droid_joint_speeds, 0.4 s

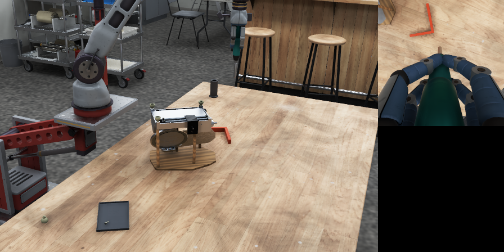R joints -30 28 72 0 80 -79, 821 309 378, 0 0 -100, -34 94 0, 0, tips 21 -5 144, 18 8 146, -18 4 145, -18 -7 145. Torso joints 380. Base. Camera 1390 -1491 825, -36 84 -40, 91 41 2

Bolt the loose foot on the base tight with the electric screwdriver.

[0.34, -0.16, 0.24, 0.00, -0.08, -0.34, 1.00, 0.000, 0.000, 0.000, 0.000, 0.000, 0.000, 0.000, 0.000, 0.000, 0.000, 0.000, 0.000, 0.000, 0.000, 0.000, 0.000]
